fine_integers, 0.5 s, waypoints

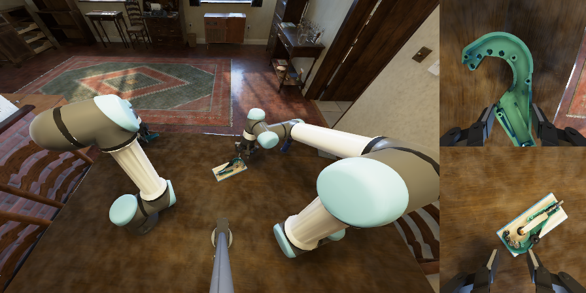R 426 -108 135, -11 8 -99, 11 99 7, 45. L 561 563 86, 7 -4 -100, 98 17 6, 56. Camera -85 5 857, 61 4 -79, 6 -100 0
42631,-10827,13455,-1641,-30154,-1133,4546,56113,56260,8626,19762,23454,259,5560

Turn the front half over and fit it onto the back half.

49234,-9372,16418,-4952,-25588,-3068,4546,54466,38801,15028,14404,21098,-60,4598
